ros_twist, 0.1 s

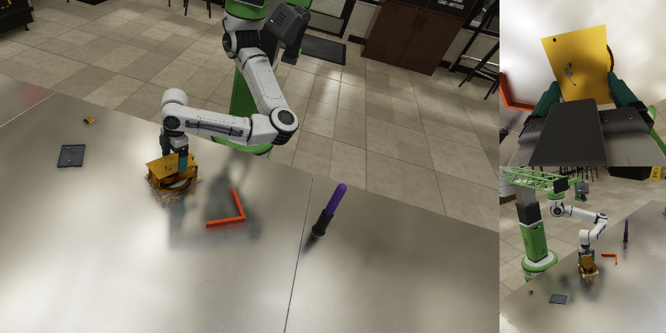R 697 -79 89, 4 2 -100, -53 -85 -3, 90. Base. Camera 1420 271 846, -73 -9 -68, -28 95 17

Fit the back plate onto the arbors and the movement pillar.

twist: {linear: {x: -0.001, y: 0.003, z: 0.005}, angular: {x: 0.00, y: 0.00, z: 0.00}}
gripper: {position: 0.083}
cmd_vel: {linear: {x: 0.000, y: 0.000}, angular: {z: 0.00}}
